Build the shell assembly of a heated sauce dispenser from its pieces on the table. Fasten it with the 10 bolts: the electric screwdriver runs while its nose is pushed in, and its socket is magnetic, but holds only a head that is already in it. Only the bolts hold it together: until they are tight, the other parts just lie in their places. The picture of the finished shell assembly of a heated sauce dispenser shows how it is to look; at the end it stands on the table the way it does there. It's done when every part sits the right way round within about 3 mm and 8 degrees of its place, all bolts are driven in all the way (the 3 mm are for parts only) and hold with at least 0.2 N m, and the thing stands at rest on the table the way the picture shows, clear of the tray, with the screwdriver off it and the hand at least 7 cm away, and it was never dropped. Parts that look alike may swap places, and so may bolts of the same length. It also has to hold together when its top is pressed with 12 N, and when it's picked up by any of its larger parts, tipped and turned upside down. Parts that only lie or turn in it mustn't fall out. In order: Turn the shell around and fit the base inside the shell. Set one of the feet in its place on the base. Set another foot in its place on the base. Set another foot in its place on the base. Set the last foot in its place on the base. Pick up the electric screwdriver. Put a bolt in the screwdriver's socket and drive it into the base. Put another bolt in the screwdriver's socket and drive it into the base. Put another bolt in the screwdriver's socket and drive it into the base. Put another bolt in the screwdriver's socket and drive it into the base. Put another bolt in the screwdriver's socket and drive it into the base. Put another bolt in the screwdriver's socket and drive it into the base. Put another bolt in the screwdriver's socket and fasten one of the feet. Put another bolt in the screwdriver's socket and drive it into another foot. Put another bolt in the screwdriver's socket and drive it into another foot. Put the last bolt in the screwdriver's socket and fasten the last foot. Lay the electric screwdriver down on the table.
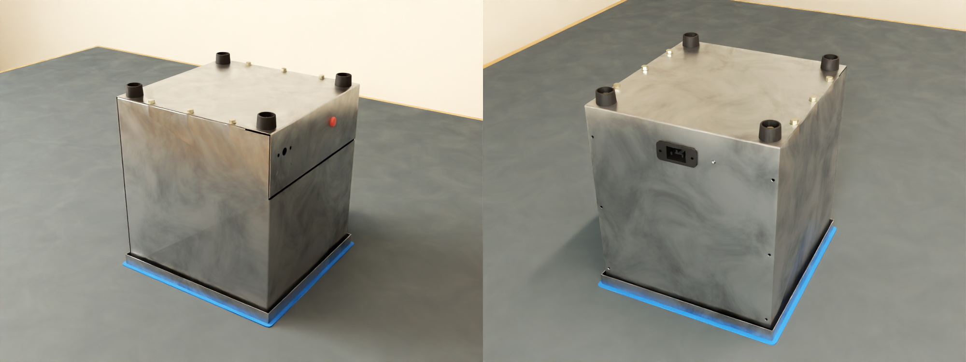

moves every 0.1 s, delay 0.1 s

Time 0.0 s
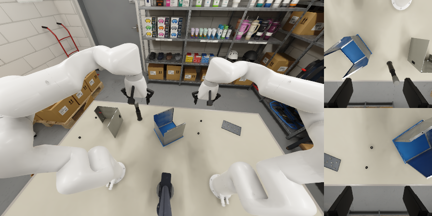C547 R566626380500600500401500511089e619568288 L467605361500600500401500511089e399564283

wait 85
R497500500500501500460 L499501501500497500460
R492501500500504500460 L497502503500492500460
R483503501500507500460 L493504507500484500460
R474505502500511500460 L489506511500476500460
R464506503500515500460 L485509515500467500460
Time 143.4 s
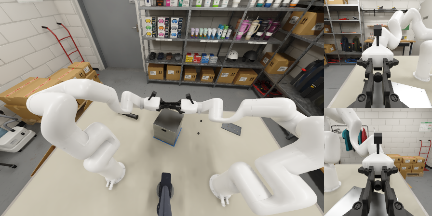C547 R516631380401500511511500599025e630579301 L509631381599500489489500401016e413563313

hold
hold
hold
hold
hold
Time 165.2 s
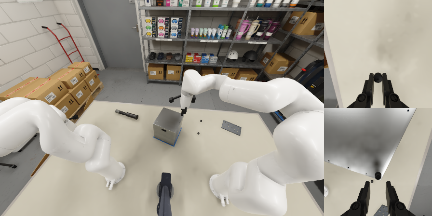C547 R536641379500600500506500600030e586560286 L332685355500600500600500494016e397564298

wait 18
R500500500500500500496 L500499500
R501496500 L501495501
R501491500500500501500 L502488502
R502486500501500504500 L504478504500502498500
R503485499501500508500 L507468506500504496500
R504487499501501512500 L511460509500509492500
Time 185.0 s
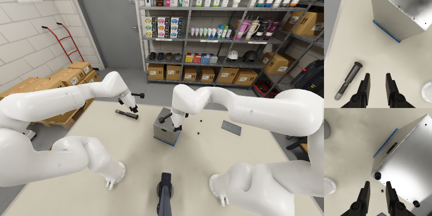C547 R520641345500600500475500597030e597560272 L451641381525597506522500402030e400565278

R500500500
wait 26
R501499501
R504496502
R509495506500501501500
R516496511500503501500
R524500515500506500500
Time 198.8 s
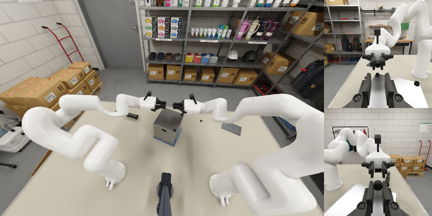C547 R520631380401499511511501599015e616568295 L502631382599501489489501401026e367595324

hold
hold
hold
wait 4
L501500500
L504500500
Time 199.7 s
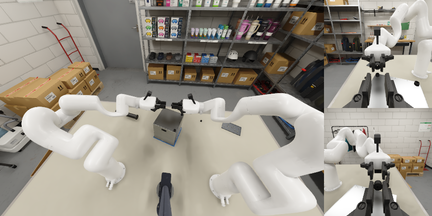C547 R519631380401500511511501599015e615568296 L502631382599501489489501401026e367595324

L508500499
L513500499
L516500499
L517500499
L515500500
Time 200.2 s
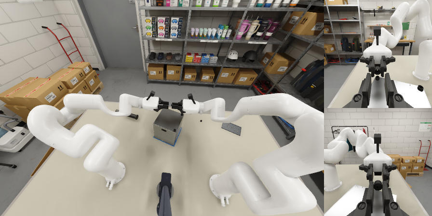C547 R519631380401500511511501599015e615568296 L508631381599500489489501401026e369596328

L511500500
L508500499
L505500499
hold
hold
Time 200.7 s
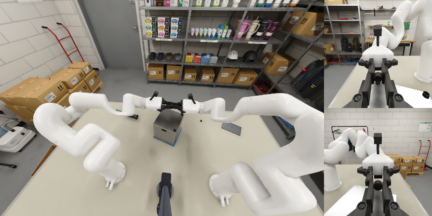C547 R519631380401500511511501599015e615568296 L512631381599500489489501401026e371597333

L500500499500500500483
hold
hold
hold
hold
hold
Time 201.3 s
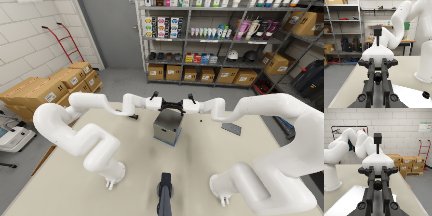C547 R519631380401500511511501599015e615568296 L512631381599500489489501401015e371598333

hold
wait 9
R500499500501500500515
R500499500501500500514
hold
hold
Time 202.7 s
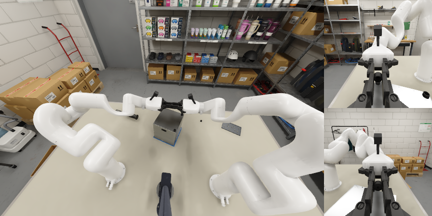C547 R519630380401500511511500599023e615568296 L512631381599500489489501401015e371598333

hold
hold
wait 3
R502500499
R506500499
R511501499
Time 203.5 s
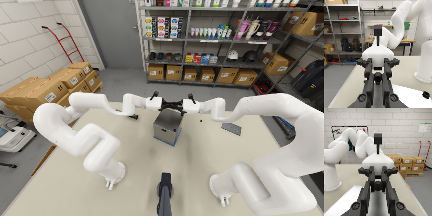C547 R519630380401500511511500599030e616568296 L512631381599500489489501401015e371597333

R516500498
R519500498
R519500498
R516500498
R511500499
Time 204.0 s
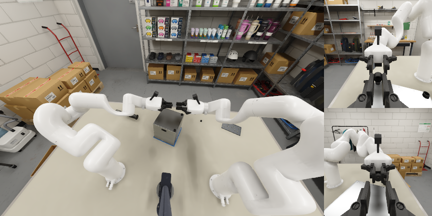C547 R527631379401500511511500599030e617568292 L512631381599500489489501401015e371598333

R505500499
hold
hold
hold
hold
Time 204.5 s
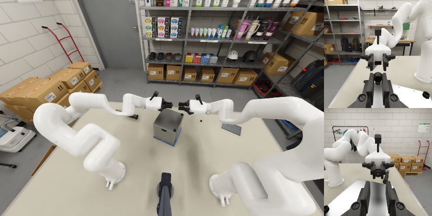C547 R530631379401500511511500599030e618568291 L512631381599500489489501401015e371598333

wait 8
R501499499500499498500
R503498499500498495500
R506498499501498491500
R508500499501497488500
R510503499500497485500
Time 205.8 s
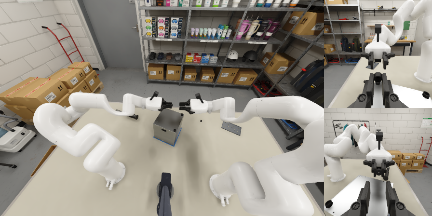C547 R532630379401508509509498600030e615566288 L512631381599500489489501401015e371598333

R513506500499498481500
R517512500497498477500e480492485
R521517502496499474500e473491488
R525523504494501472500e470492492
R530529506493503470500e469493497
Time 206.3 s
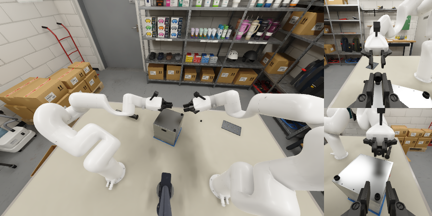C547 R540636379411546505505500600030e606562281 L512631381599500489489501401015e371598333

R535533508491505468500e469495503
R539538509490506467500e469497510
R542538510489508468500
R542538509489508470500
R543536510490509472500
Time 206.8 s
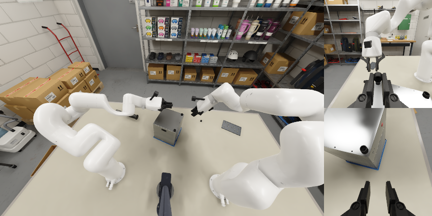C547 R559654383449586501519510598030e591560283 L512631381599500489489501401015e371598333

R541534510491509475500
R538531510493509478500e496505526
R533526511495508481500
R531524514497508483500e514506524
R526521513498507487500e518507522
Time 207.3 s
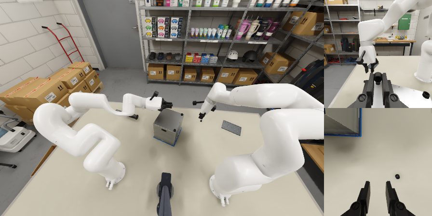C547 R579670389486599494538511592030e587562295 L512631381599500489489501401015e371597333

R519510515501506491500e517505514
R515507514502505493500e517505511
R513504513503505496500e517504508
R510500514504504497500e515504505
R507499511503503498500
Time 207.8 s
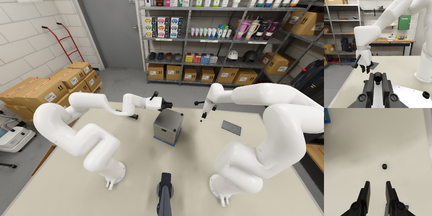C547 R588674396498600497549504587030e596565303 L512631381599500489489501401015e371598333

R504498508502502499500e509502502
R503498505502502499500
hold
hold
hold
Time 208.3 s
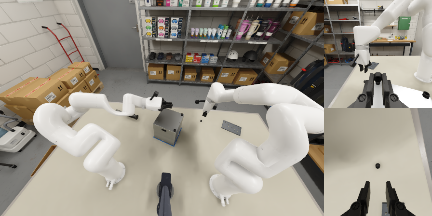C547 R589674399500600500551500586030e599566304 L512631381599500489489501401015e371598333

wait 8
R500503500
R500506500
R500512500
R500515500
R500519499
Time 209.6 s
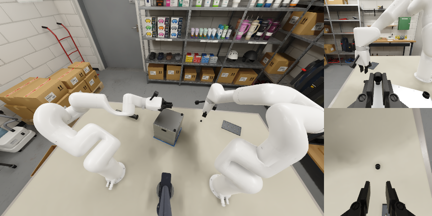C547 R589676399500600500551500586030e600566305 L512631381599500489489501401015e371597333

R500520500500500501500
R500517500
R501511501
R499505500
hold
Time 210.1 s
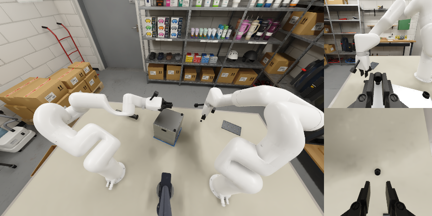C547 R590685399499600500551501586030e603569310 L512631381599500489489501401015e371597333

hold
hold
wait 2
L500497500
L499493499500501502500
L499487498500503504500
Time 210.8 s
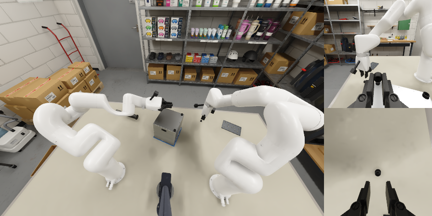C547 R590685399499600500551501586030e603569310 L512630381599500489489500401015e371597333

L498481496501504506500
L497477493502506508500e509474480
L497474489503508512500e511471476
L497472483504511516500
L497474475506514522500e522466469
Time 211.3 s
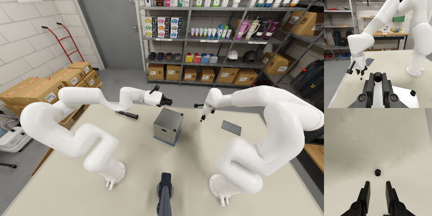C547 R590685399499600500551501586030e603569310 L511619377597516480479501402015e375586324

L495483467509516529500
L492495463513517536500e531470471
L489509462517515542500
L483523471519509544500
L479531480520502542500
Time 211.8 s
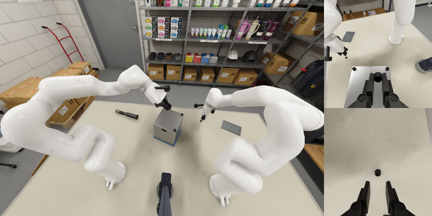C547 R590685399499600500551501586030e603569310 L507616360563571470456501410015e388570308

L473535490518496538500
L469533499515491533500
L467528505511489528500
L469521509509488522500
L474515510506489516500e512496492
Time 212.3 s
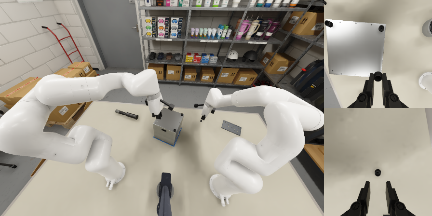C547 R590685399499600500551501586030e603569310 L492632358512599496467500406015e398564298

L482509507503492510500
hold
L498500501
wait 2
L500500500500500500500
hold
L500503500
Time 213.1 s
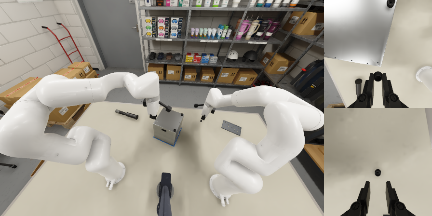C547 R590685399499600500551500586030e603569310 L486635360500600500475500403015e401563296

L500507500
L500511500500500501500
L500512500
L500511500
L500509500
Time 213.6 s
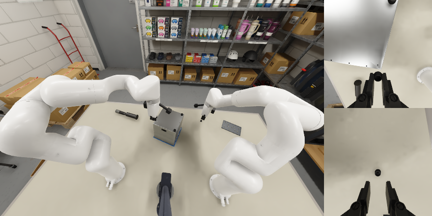C547 R590685399499600500551500586030e603569310 L486640360499600500475500403015e402563297

hold
hold
hold
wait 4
L500502500
L500504500
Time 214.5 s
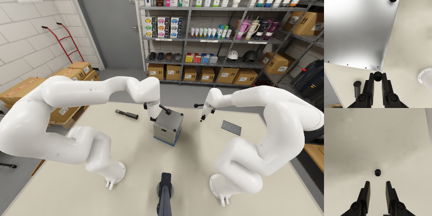C547 R590685399499600500551500586030e603569310 L486641360499600500475500403015e402563297

L500508500
L500511500
L500513500e504499499
L501512501
L501510500
